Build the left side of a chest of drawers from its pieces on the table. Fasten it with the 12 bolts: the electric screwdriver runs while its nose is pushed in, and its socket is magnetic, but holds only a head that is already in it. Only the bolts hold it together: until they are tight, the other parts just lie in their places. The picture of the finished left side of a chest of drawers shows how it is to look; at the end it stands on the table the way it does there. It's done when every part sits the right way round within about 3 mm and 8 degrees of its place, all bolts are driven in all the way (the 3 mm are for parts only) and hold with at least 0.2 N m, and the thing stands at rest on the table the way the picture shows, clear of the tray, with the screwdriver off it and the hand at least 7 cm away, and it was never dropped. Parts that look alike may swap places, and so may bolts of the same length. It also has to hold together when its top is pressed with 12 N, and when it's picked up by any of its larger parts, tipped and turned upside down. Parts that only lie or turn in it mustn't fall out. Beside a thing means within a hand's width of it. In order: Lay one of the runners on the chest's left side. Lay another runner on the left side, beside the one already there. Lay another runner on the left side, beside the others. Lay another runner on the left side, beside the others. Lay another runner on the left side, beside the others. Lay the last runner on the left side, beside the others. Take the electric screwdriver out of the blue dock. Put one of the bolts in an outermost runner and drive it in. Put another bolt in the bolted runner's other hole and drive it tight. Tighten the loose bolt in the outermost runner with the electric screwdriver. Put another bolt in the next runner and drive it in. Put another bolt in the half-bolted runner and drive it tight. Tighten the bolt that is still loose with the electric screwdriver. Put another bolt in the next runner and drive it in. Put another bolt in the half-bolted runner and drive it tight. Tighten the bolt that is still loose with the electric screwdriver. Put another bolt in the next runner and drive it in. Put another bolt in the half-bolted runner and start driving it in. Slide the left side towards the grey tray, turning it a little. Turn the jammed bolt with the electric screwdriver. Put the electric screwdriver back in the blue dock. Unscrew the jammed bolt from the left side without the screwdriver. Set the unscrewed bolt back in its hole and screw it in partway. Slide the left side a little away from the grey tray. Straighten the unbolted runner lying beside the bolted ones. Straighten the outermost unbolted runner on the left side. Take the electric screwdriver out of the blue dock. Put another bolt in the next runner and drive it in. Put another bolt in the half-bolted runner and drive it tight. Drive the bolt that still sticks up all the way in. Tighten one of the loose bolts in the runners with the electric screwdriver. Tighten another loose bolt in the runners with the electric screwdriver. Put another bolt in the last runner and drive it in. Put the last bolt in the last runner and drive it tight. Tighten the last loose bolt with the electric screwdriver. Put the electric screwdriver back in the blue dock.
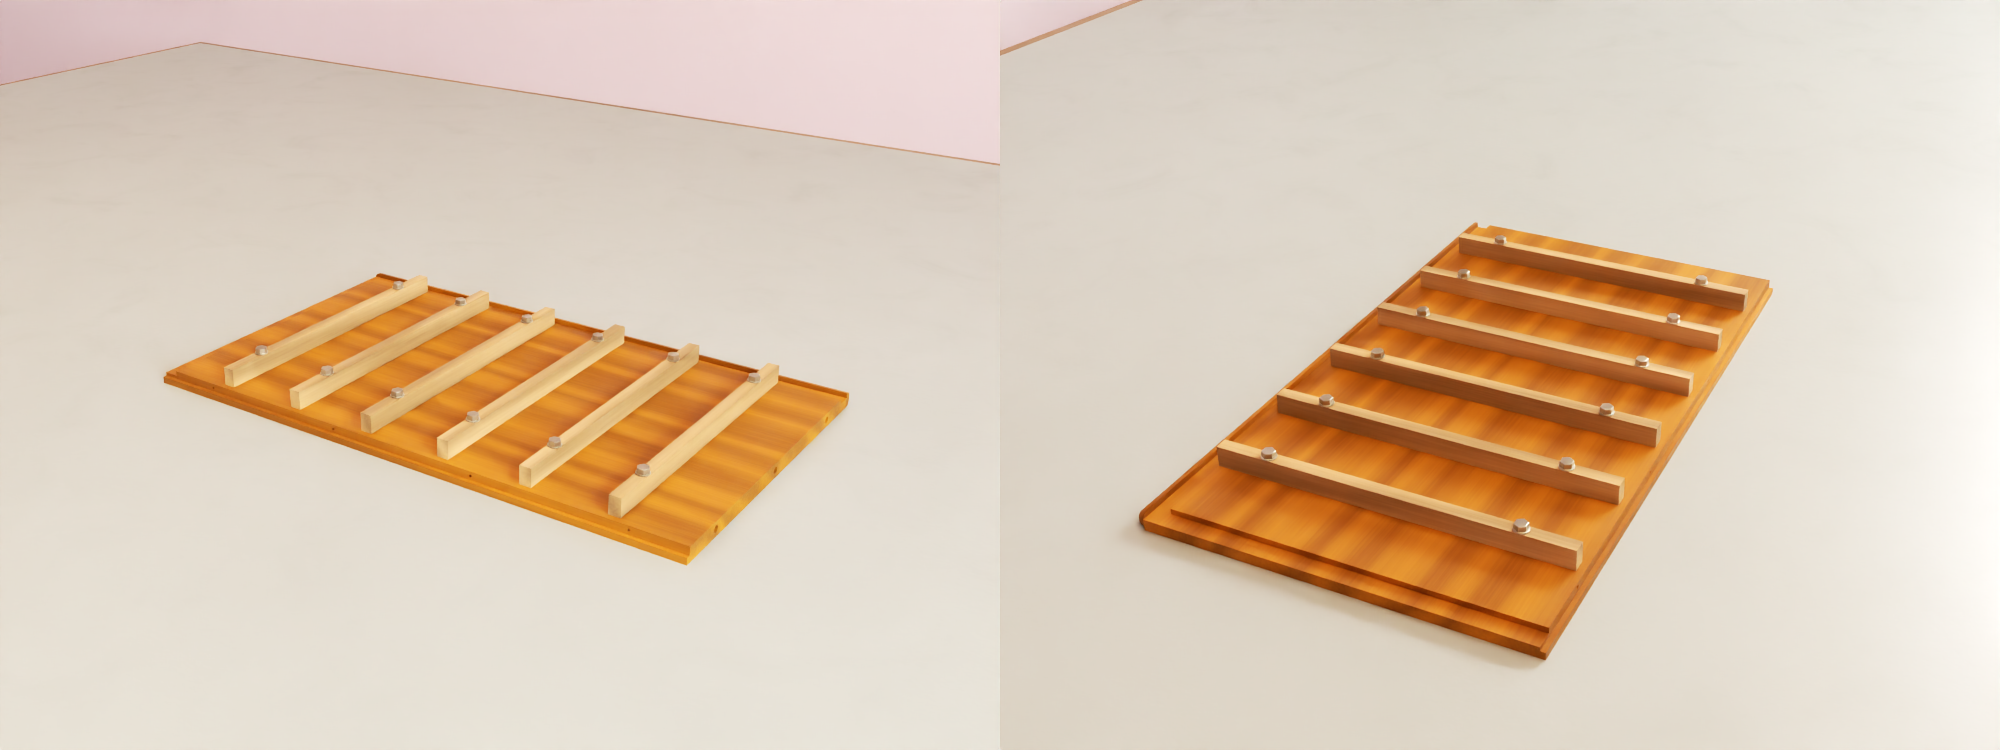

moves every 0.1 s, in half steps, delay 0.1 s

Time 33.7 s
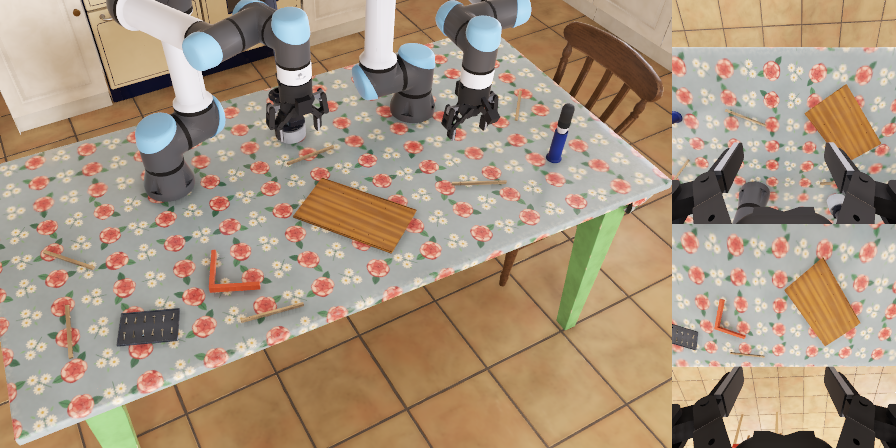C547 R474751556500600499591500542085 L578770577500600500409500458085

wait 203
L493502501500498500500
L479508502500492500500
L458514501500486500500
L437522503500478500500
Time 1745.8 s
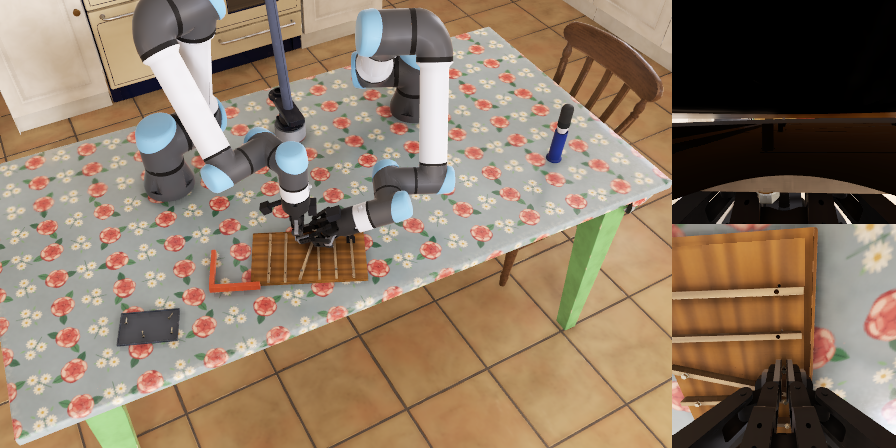C547 R469840555501600500501500600004 L471839555407537500500499400030

hold
hold
hold
hold
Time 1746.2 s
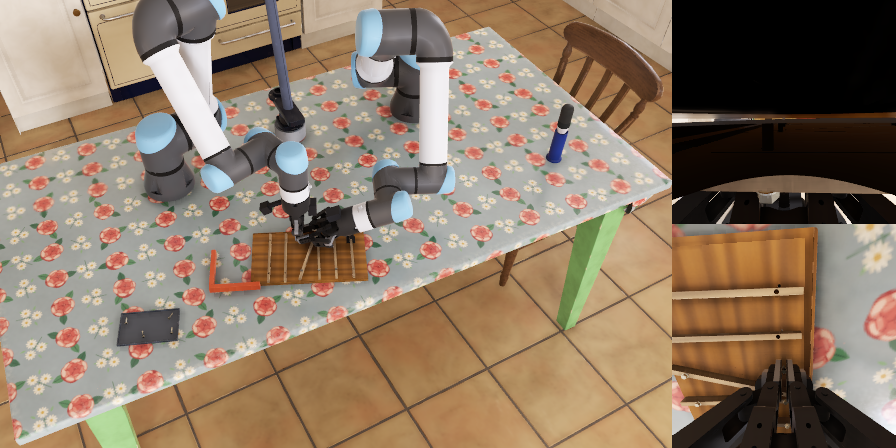C547 R469840555501600500501500600004 L471839555407537500500499400030

hold
hold
hold
hold
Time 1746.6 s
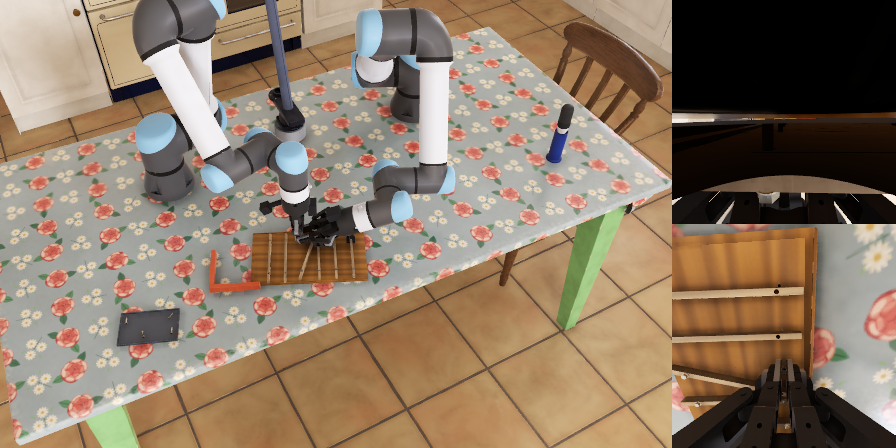C547 R469840555501600500501500600004 L471839555407537500500499400030

hold
hold
hold
hold
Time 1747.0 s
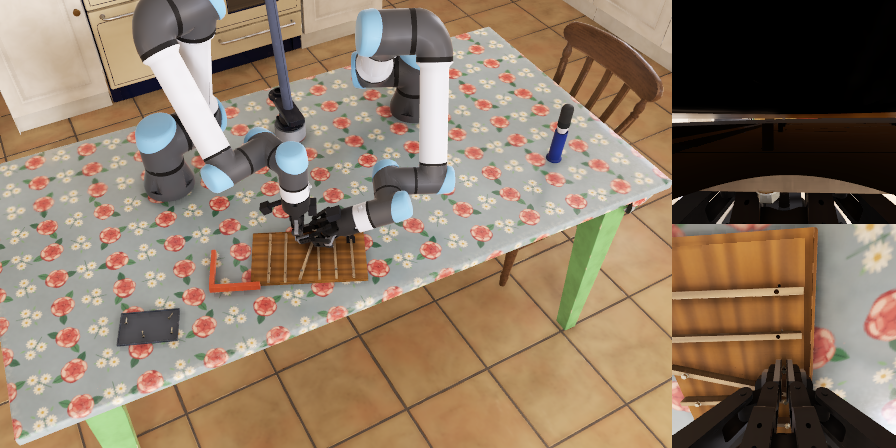C547 R469840555501600500501500600004 L471839555407537500500499400030

hold
hold
hold
hold
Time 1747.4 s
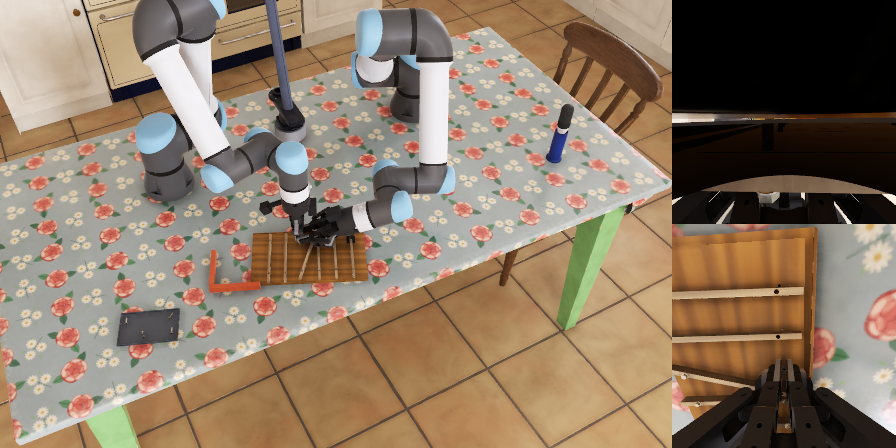C547 R469840555501600500501500600004 L471839555407537500500499400030

hold
hold
hold
hold
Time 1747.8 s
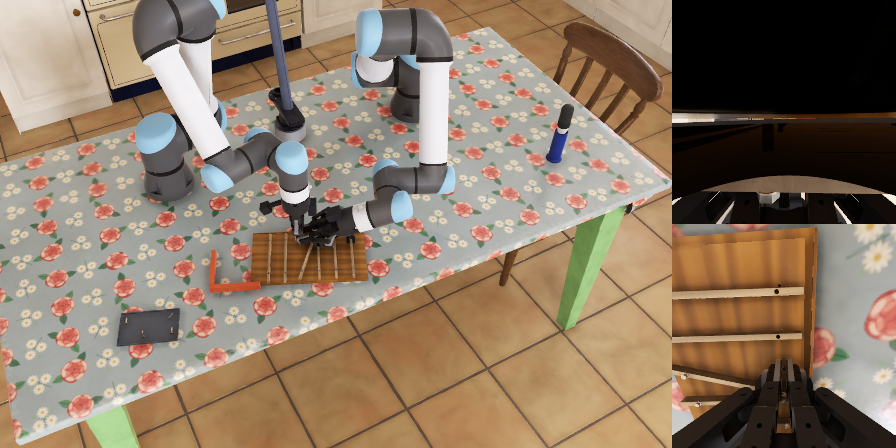C547 R469840555501600500501500600004 L471839555407537500500499400030

hold
hold
hold
hold
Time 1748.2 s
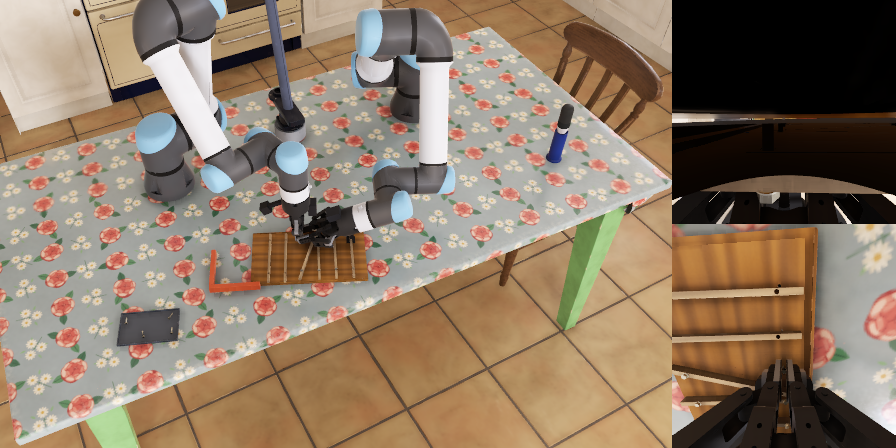C547 R469840555501600500501500600004 L471839555407537500500499400030

hold
hold
hold
hold
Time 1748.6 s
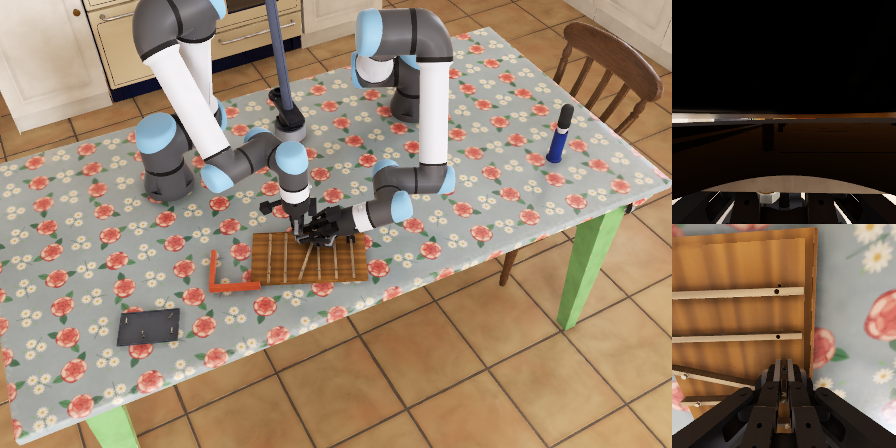C547 R469840555501600500501500600004 L471839555407537500500499400030

hold
hold
L499500502500500500518
hold
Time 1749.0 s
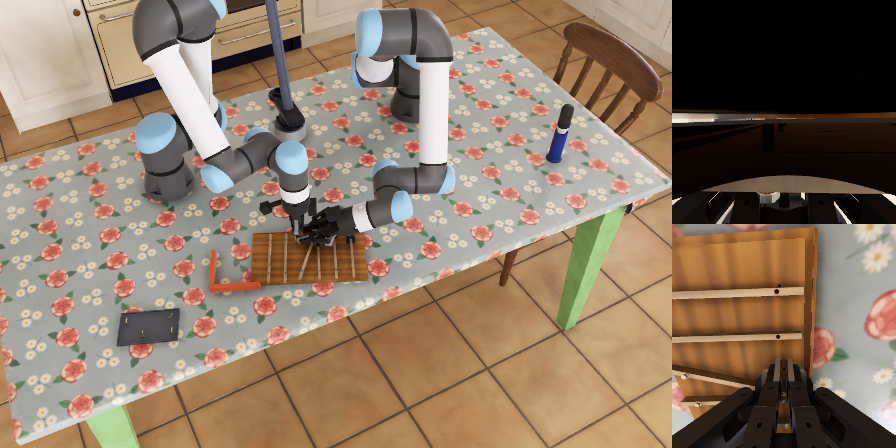C547 R469840555501600500501500600004 L471839555407537500500499400030

hold
hold
hold
hold
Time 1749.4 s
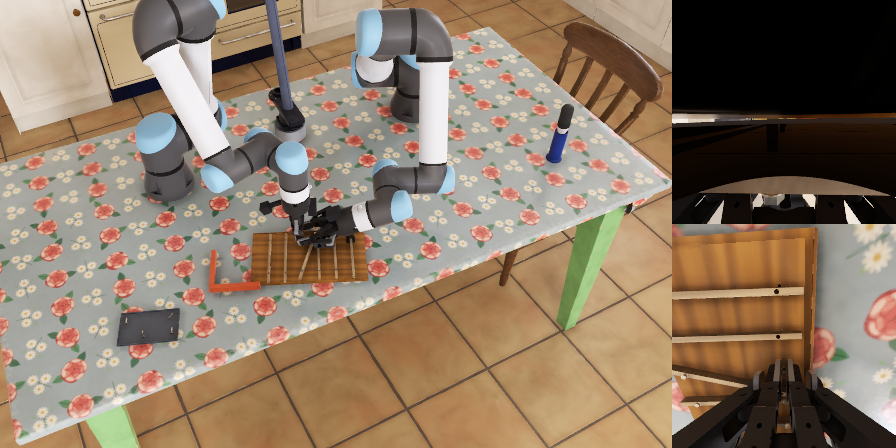C547 R469840555501600500501500600004 L471839556407537500500499400048

L503498499
L513494499
L524488500
L528486501
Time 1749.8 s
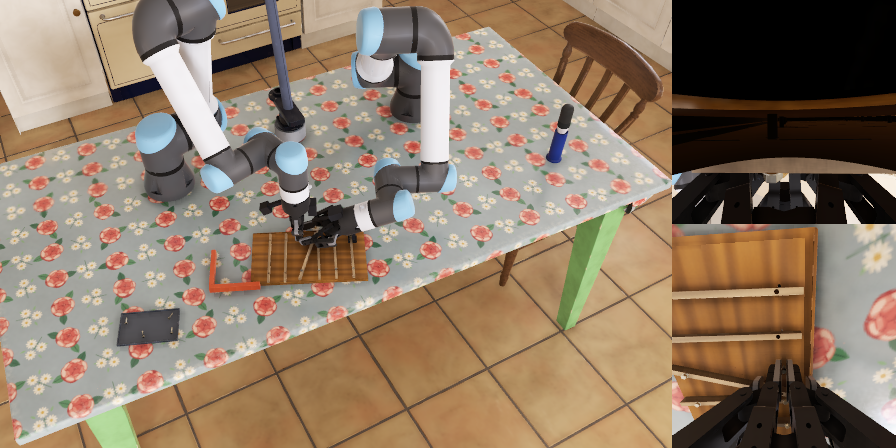C547 R469840555501600500501500600004 L473838555407537500500499400048

L528486501
L529486499
L527488499
L527486499
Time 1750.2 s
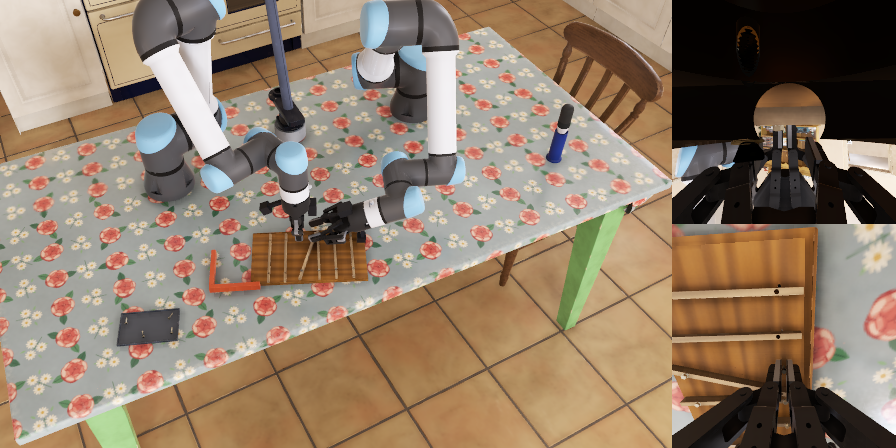C547 R469840555501600500501500600004 L479835556407537500500499400048

L527486499
L515492500500502500500
L504498500
hold
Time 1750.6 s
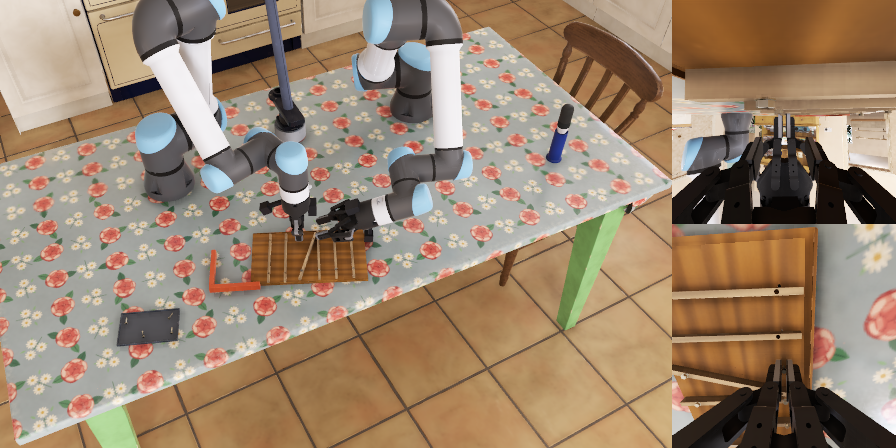C547 R469840555501600500501500600004 L484832555407537500500499400048

hold
hold
hold
hold
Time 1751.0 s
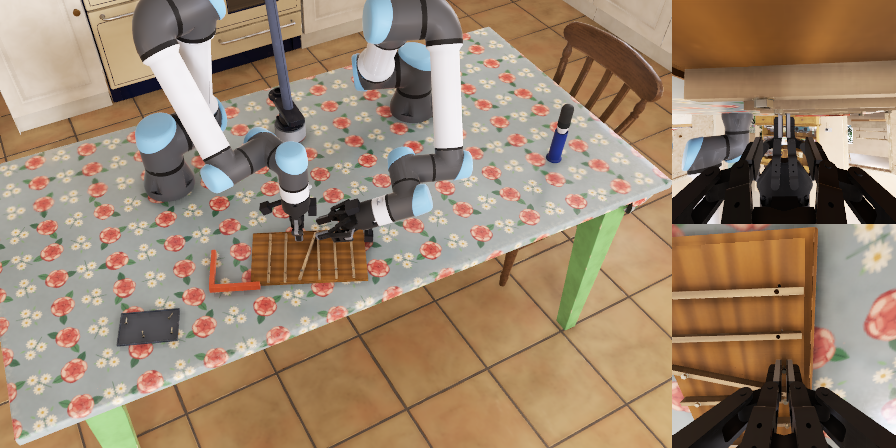C547 R469840555501600500501500600004 L484832555407537500499499400048

hold
hold
hold
hold
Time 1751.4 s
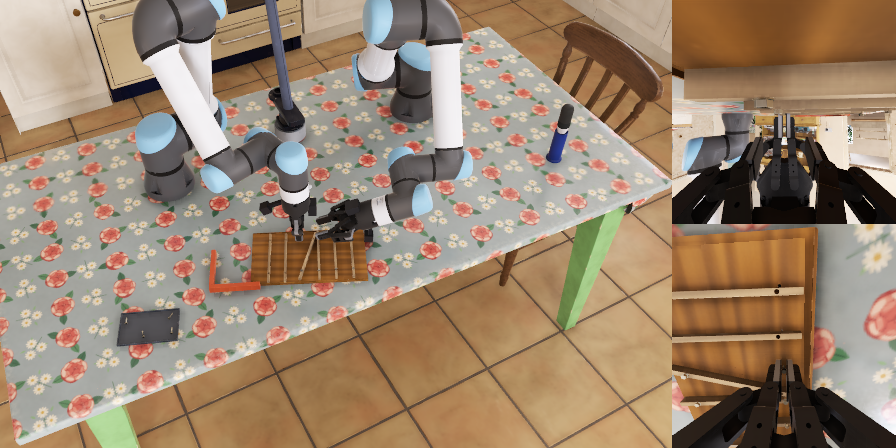C547 R469840555501600500501500600004 L484832555407537500499499400048

hold
R501508498499498502500
R501508498499494502500
R499508497500492500500
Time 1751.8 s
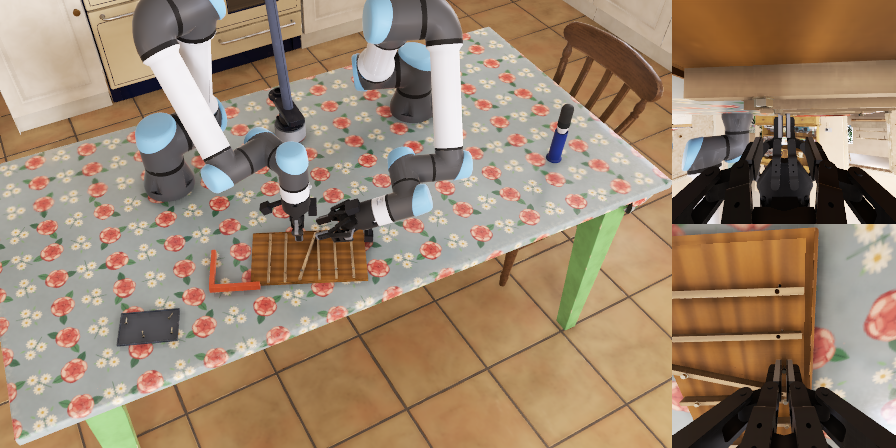C547 R469840555501600500500500600004 L484832555407537500499499400048

R499508497500492500500
R501508498497492501500
R501508498497492501500
R501508498499492502500
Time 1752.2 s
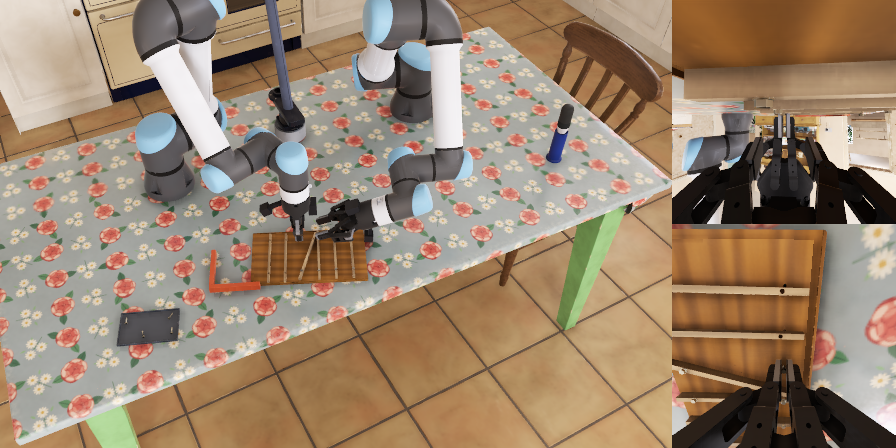C547 R469840555501600500494500600004 L484832555407537500499499400048

R502508496500492500500
R500510496500492500500
R499510497499492502500
R499510497497494501500
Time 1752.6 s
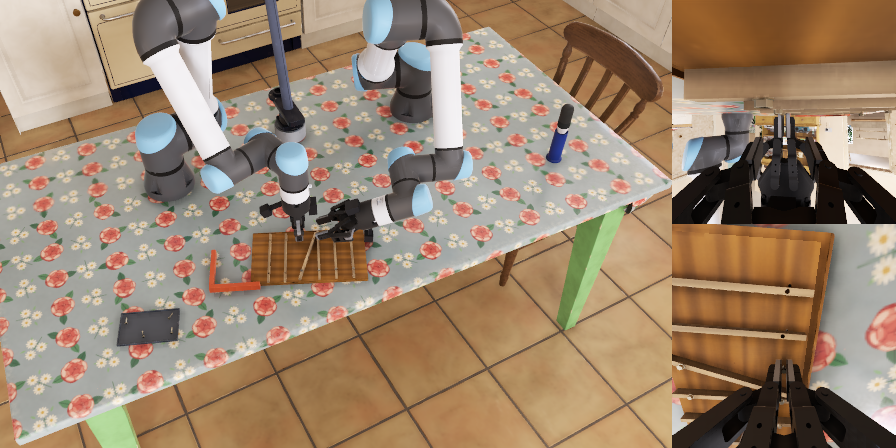C547 R469840555501600501489500599004 L484832555407537500499499400048

hold
hold
hold
hold
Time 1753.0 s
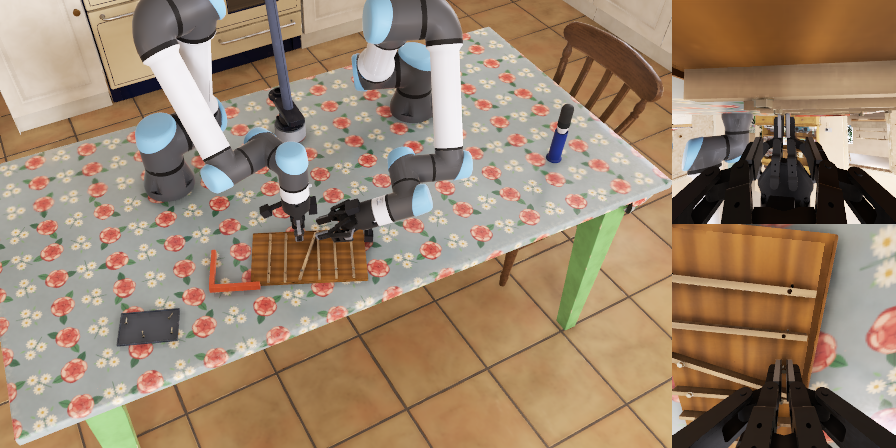C547 R469840555501600500487500599004 L484832555407537500499499400048

hold
hold
hold
hold
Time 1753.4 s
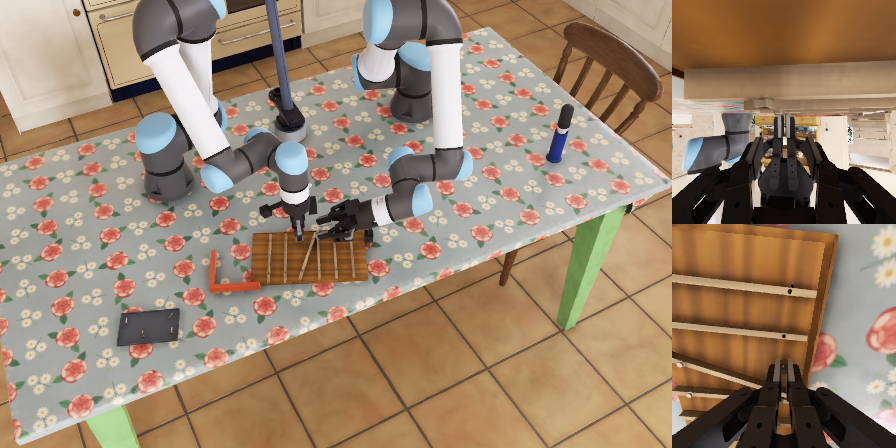C547 R469840555501600500487500599004 L484832555407537500499499400048

hold
hold
hold
hold
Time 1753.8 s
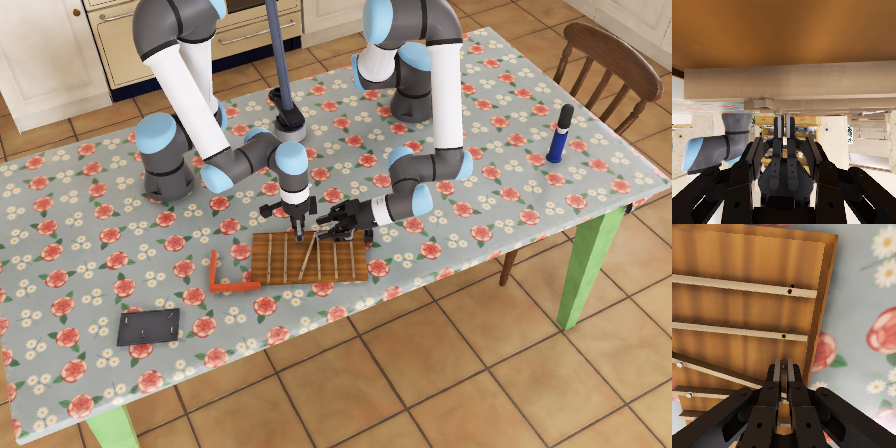C547 R469840555501600500487500599004 L484832555407537500499499400048

hold
hold
hold
hold
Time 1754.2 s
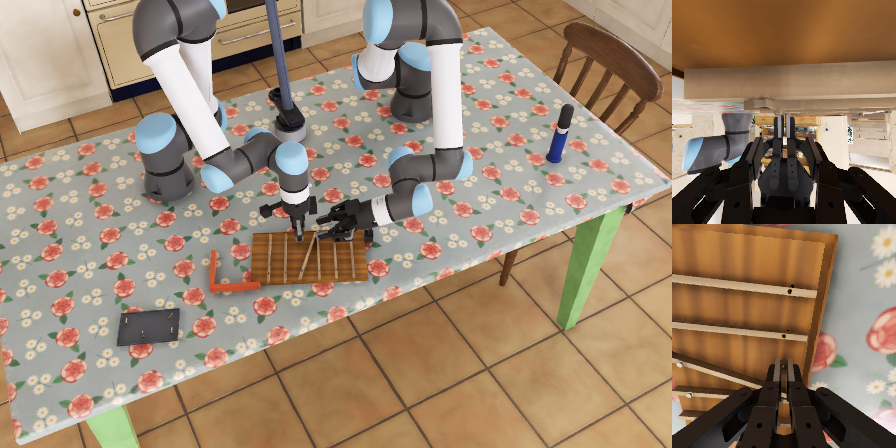C547 R469840555501600500487500599004 L484832555407537500499499400048

hold
hold
hold
hold
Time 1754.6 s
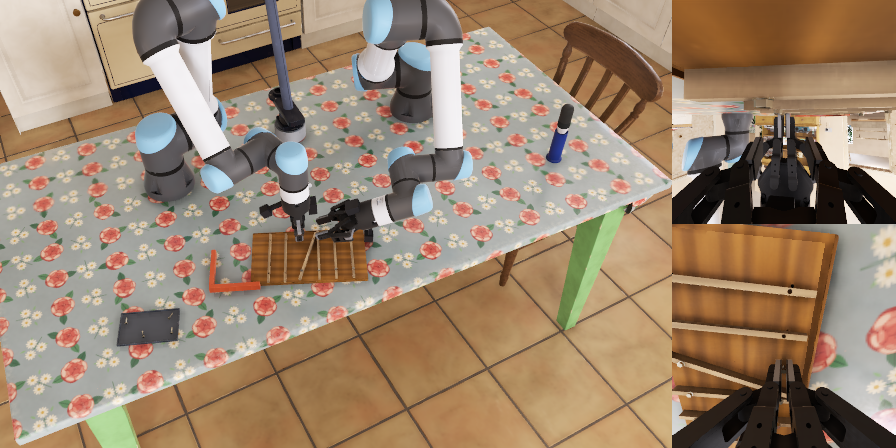C547 R469840555501600500487500599004 L484832555407537500499499400048

hold
hold
hold
hold
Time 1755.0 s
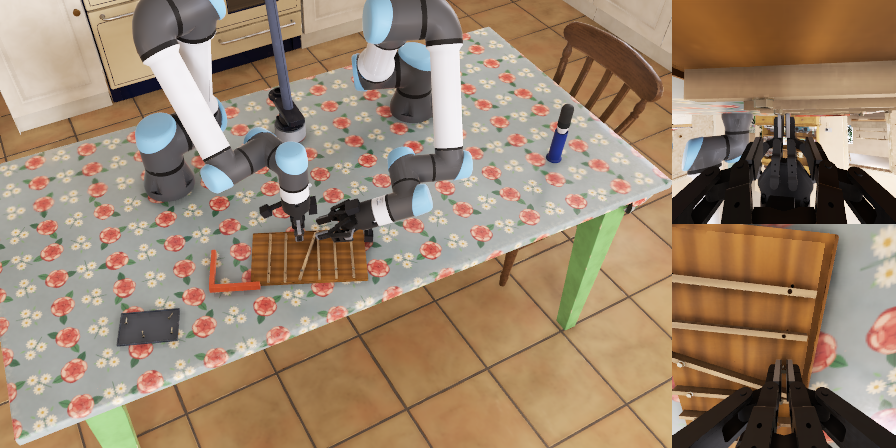C547 R469840555501600500487500599004 L484832555407537500499499400048

hold
hold
hold
hold
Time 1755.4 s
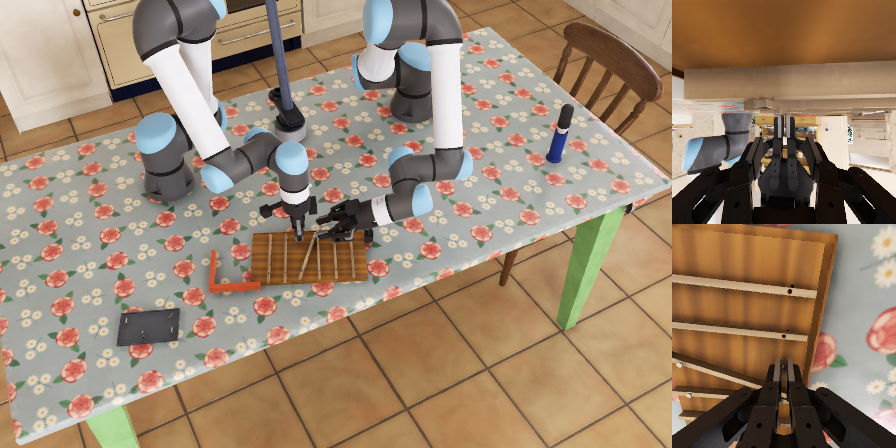C547 R469840555501600500487500599004 L484832555407537500499499400048

hold
hold
hold
hold
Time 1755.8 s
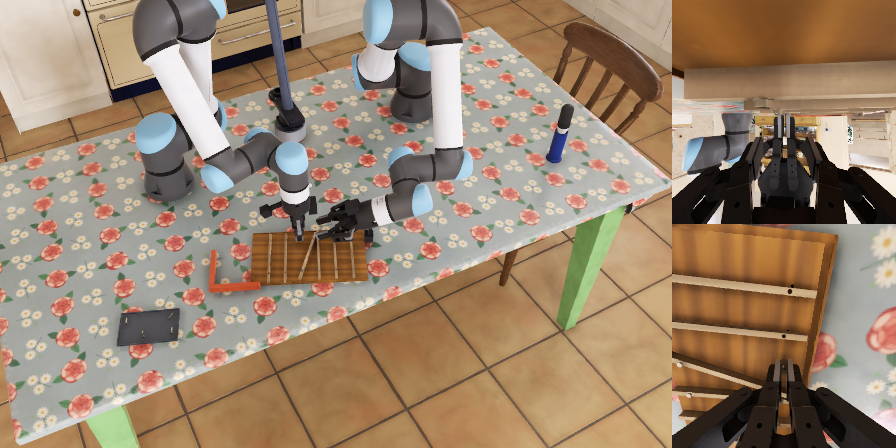C547 R469840555501600500487500599004 L484832555407537500499499400048

hold
hold
R501510498499498502500
R501510498500494500500
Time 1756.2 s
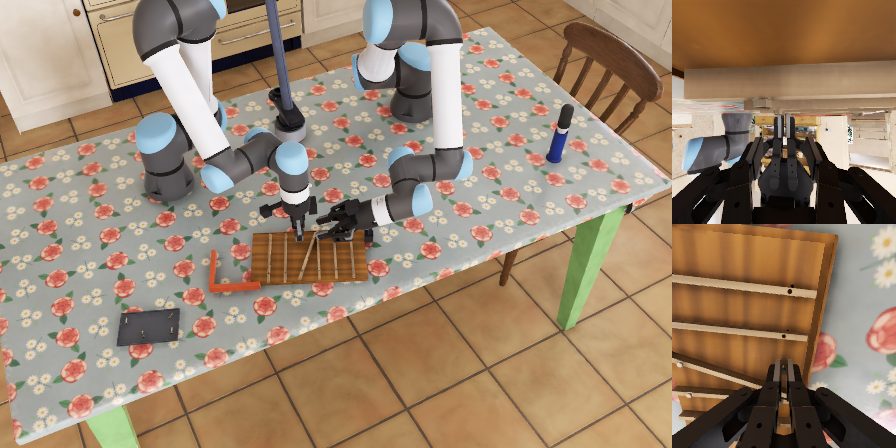C547 R469840555501600500487500599004 L484832555407537500499499400048

R501510498500492500500
R501510498499492502500
R501508498497490501500
R501508498497490501500
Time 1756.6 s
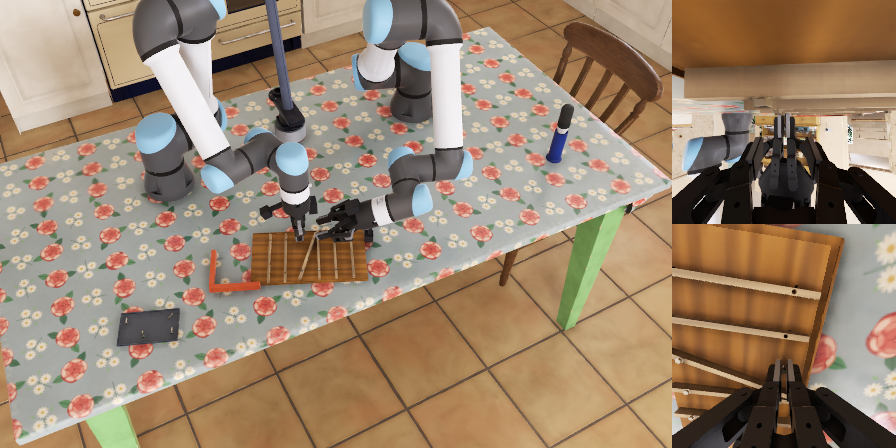C547 R469840555501600500481500598004 L484832555407537500499499400048

R499508497500490500500
R499508497500490500500
R501508498499490502500
R501508498497490501500
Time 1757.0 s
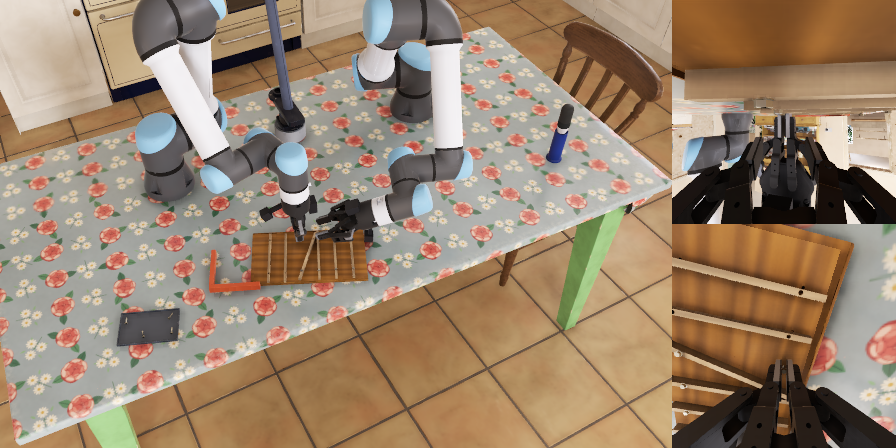C547 R469840555501600501475500597004 L484832555407537500499499400048

R501508498497490501500
R501508498499490502500
R501508498499488502500
R501508498497488501500
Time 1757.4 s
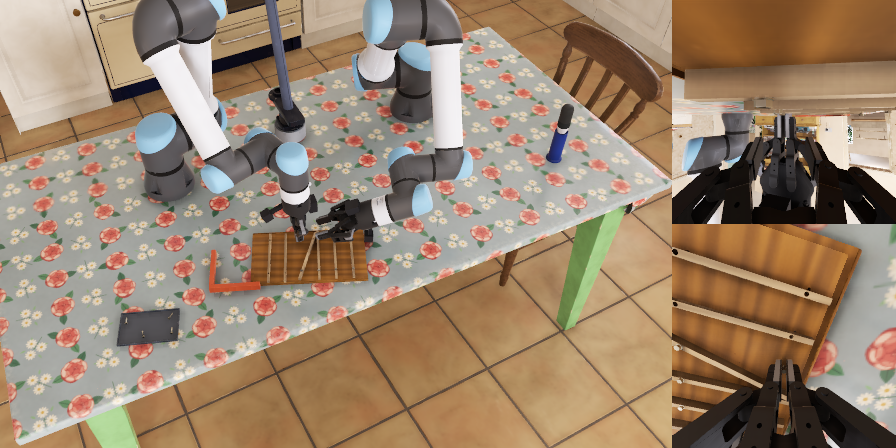C547 R469840555501600500468500595004 L484832555407537500499499400048

R501508498498490499500
R501508498500490500500
R501508498500492500500
hold
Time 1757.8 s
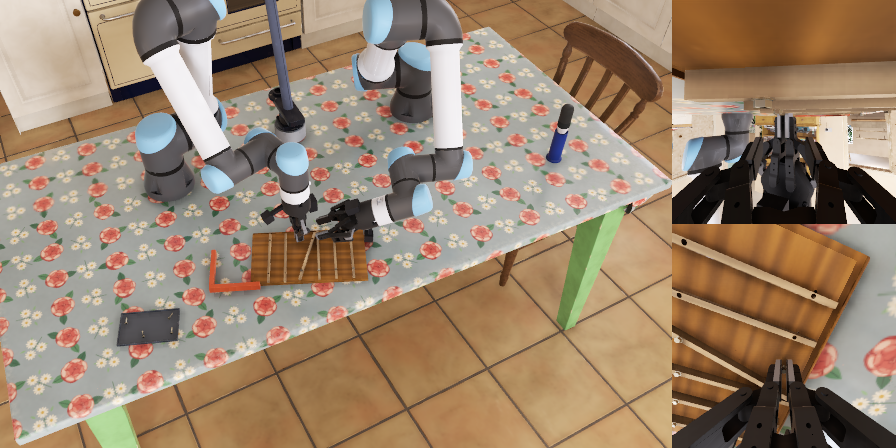C547 R469839555501600501461500592004 L484832555407537500499499400048

hold
hold
hold
hold
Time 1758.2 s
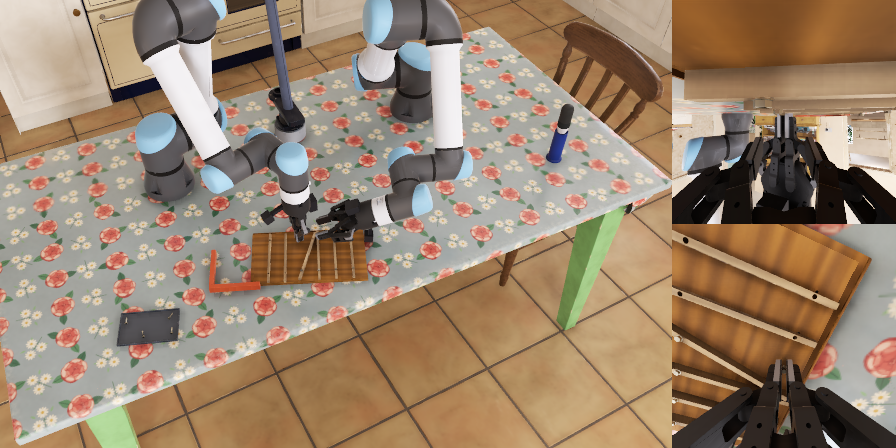C547 R469839555501600500460500592004 L484832555407537500499499400048

hold
hold
hold
hold
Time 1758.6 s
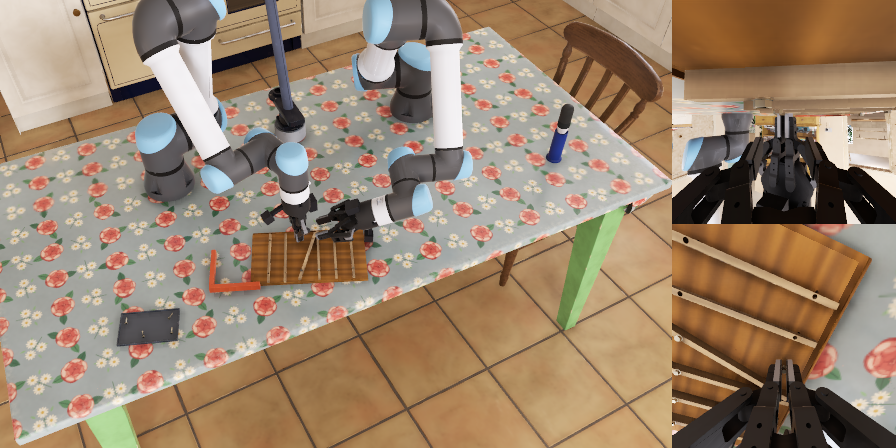C547 R469840555501600500460500592004 L484832555407537500499499400048

hold
hold
hold
hold
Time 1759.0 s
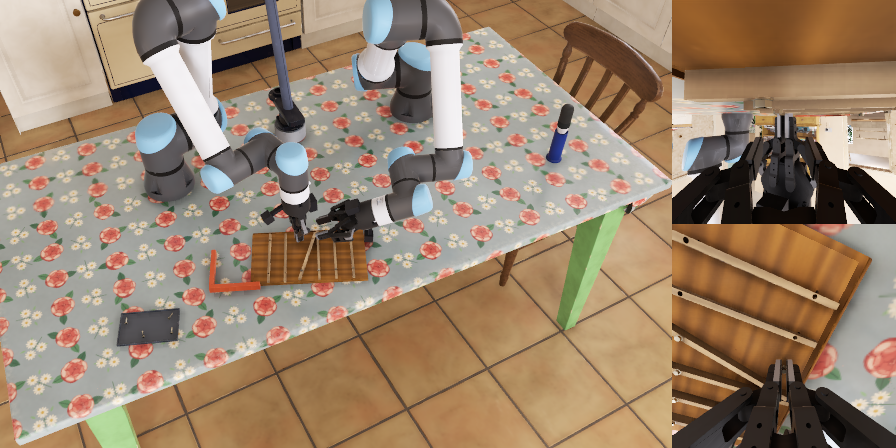C547 R469840555501600500460500592004 L484832555407537500499499400048

hold
hold
hold
hold
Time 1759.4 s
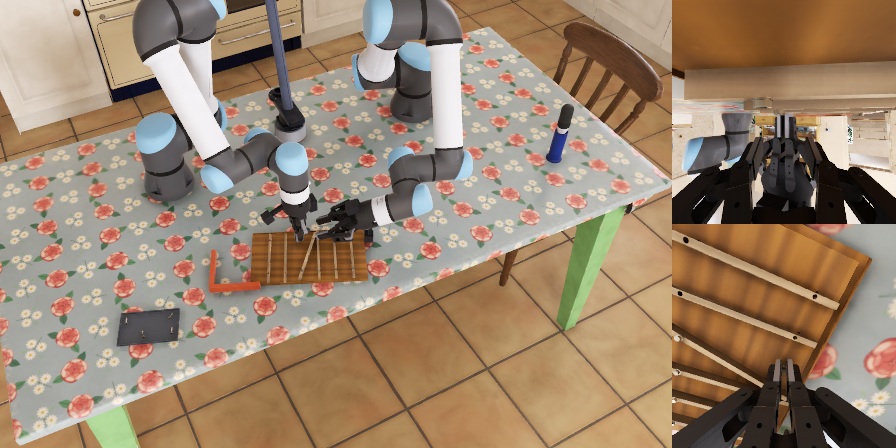C547 R469840555501600500460500592004 L484832555407537500499499400048

hold
hold
hold
hold
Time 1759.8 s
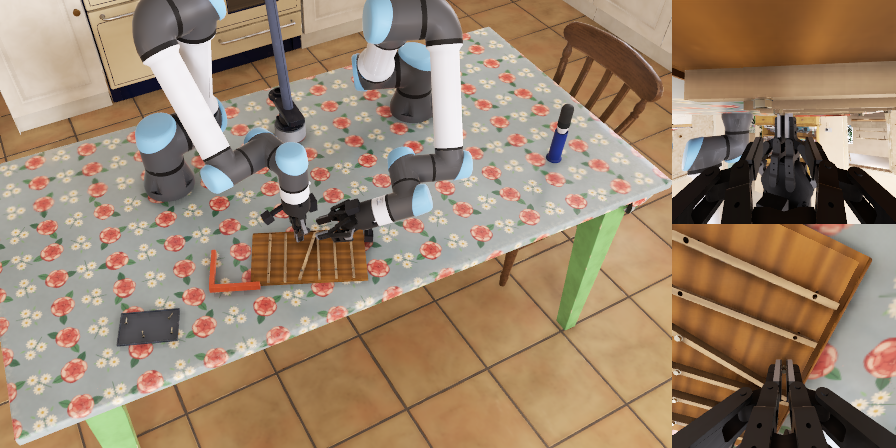C547 R469840555501600500460500592004 L484832555407537500499499400048

hold
hold
hold
hold
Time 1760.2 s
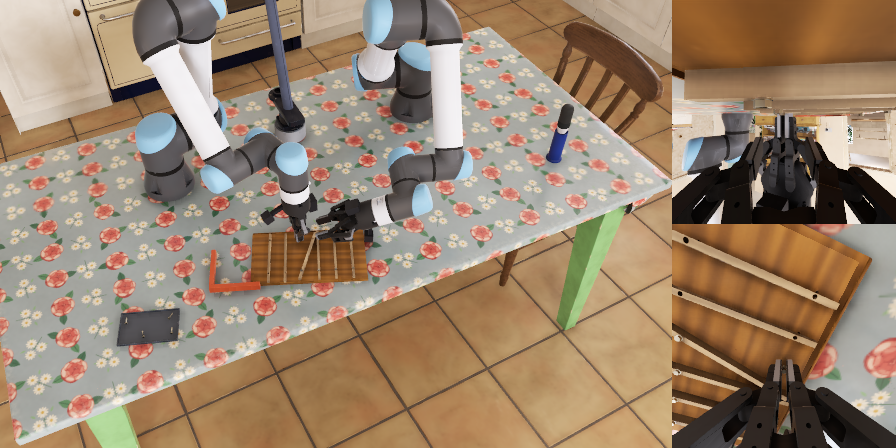C547 R469840555501600500460500592004 L484832555407537500499499400048

hold
hold
hold
hold
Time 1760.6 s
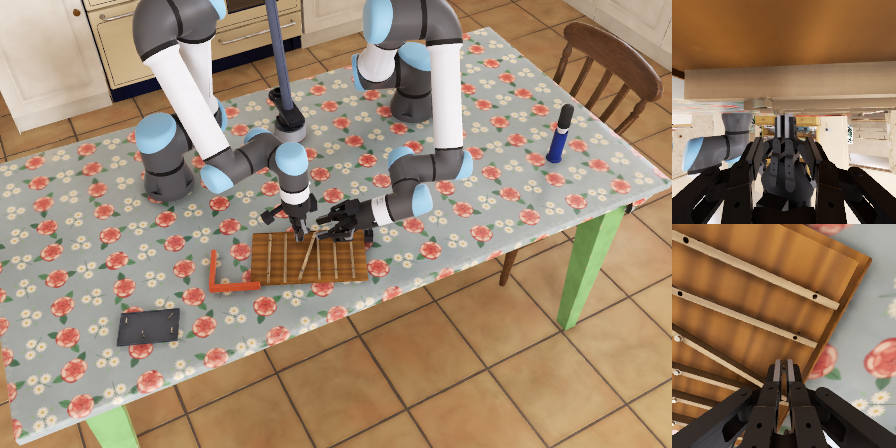C547 R469840555501600500460500592004 L484832555407537500499499400048

hold
hold
hold
hold
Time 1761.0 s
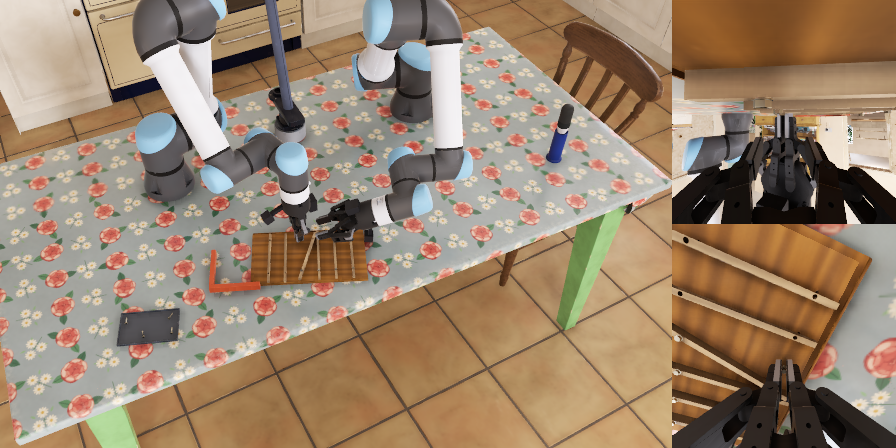C547 R469840555501600500460500592004 L484832555407537500499499400048

hold
hold
hold
hold
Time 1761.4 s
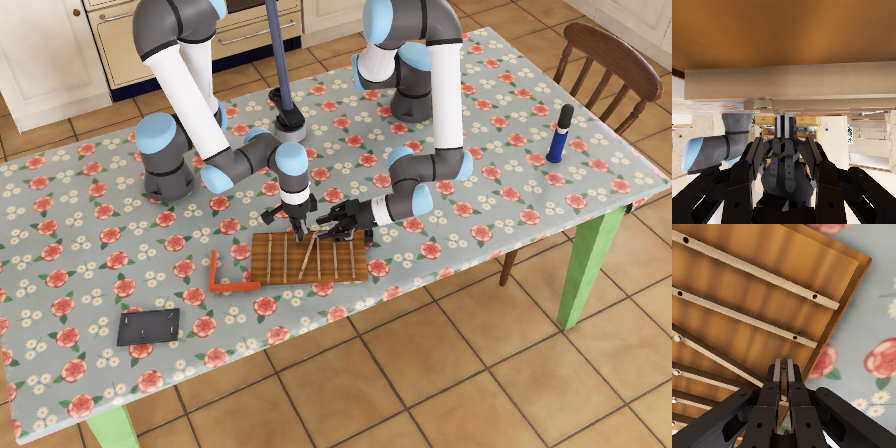C547 R469840555501600500460500592004 L484832555407537500499499400048

hold
hold
hold
hold
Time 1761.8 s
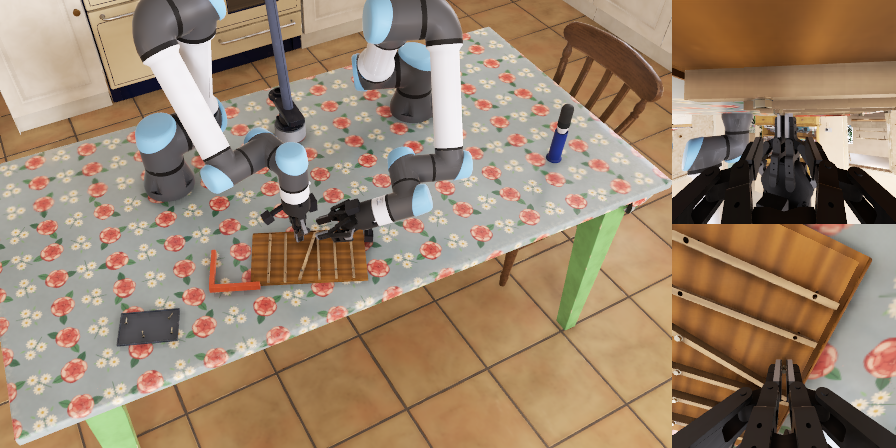C547 R469840555501600500460500592004 L484832555407537500499499400048

hold
hold
hold
hold
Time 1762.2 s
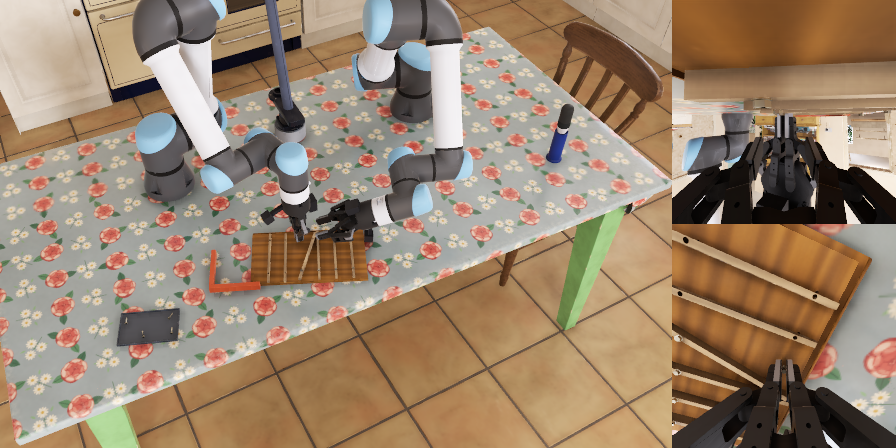C547 R469839555501600500460500592004 L484832555407537500499499400048

hold
hold
hold
hold
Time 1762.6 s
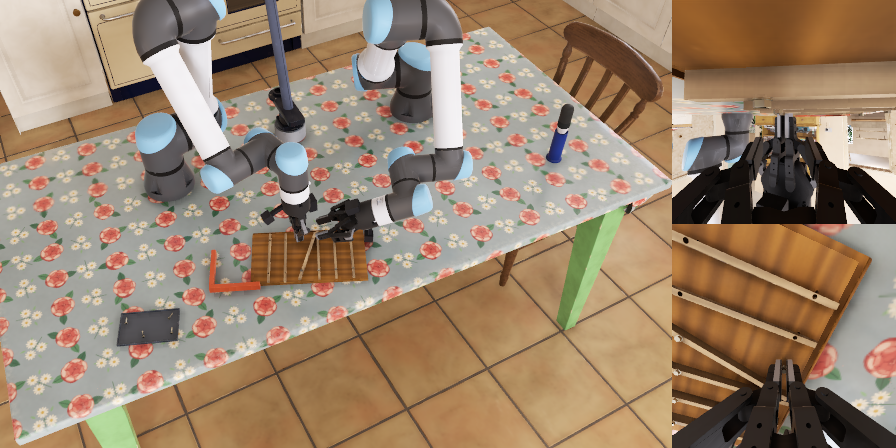C547 R469839555501600500460500592004 L484832555407537500499499400048

hold
hold
hold
hold
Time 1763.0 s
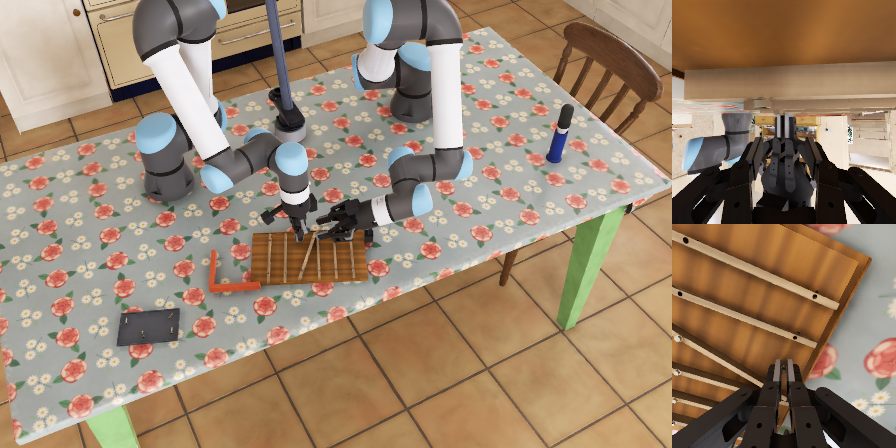C547 R469839555501600500460500592004 L484832555407537500499499400048

hold
hold
hold
hold
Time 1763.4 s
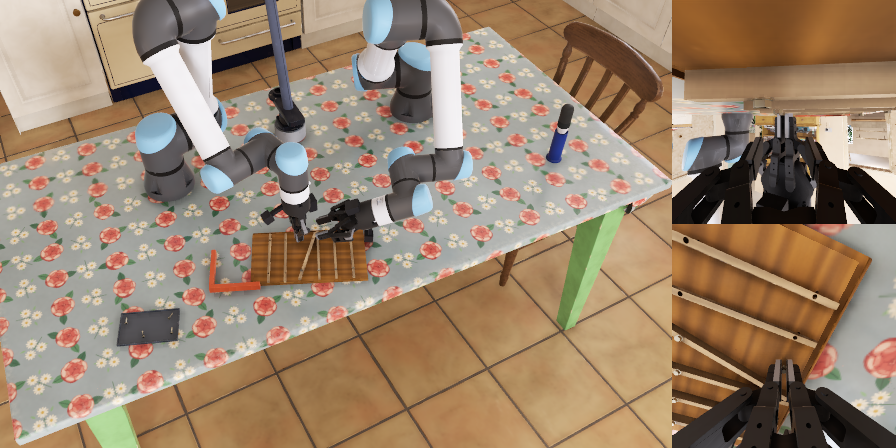C547 R469839555501600500460500592004 L484832555407537500499499400048

hold
hold
hold
hold
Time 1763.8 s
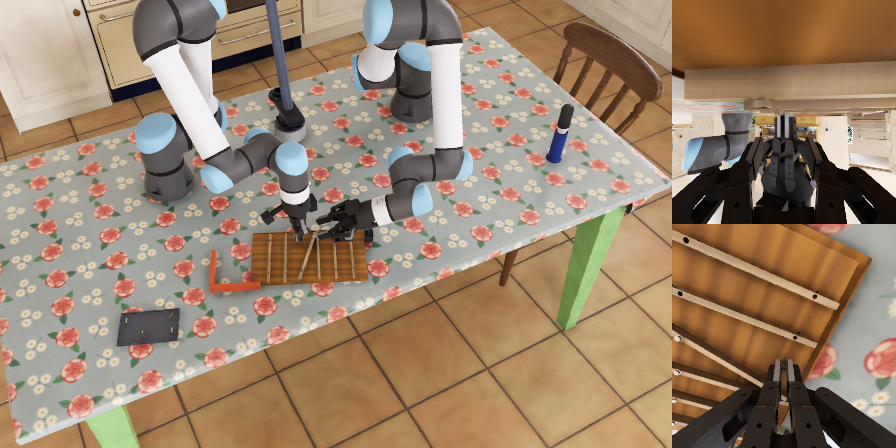C547 R469840555501600500460500592004 L484832555407537500499499400048

hold
hold
hold
hold
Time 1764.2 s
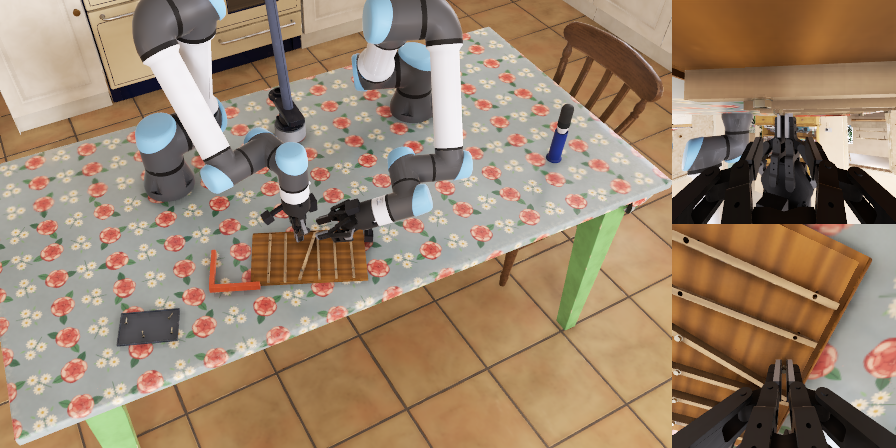C547 R469840555501600500460500592004 L484832555407537500499499400048

hold
hold
hold
hold
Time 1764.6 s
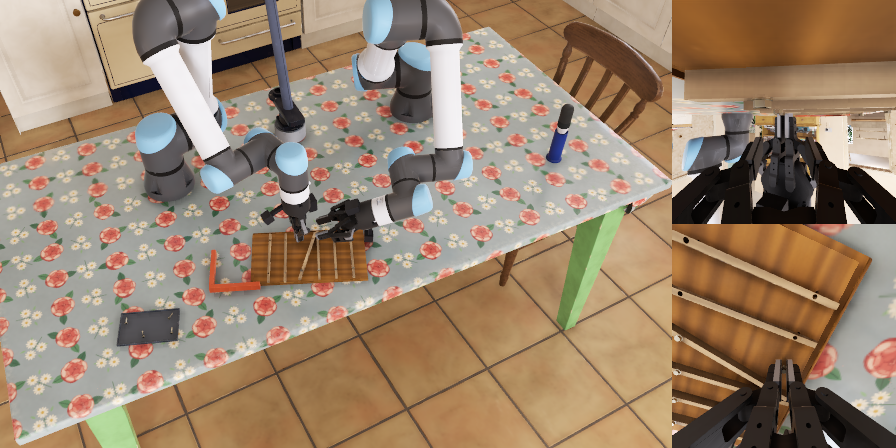C547 R469840555501600500460500592004 L484832555407537500499499400048

hold
hold
L506498501
L524492500
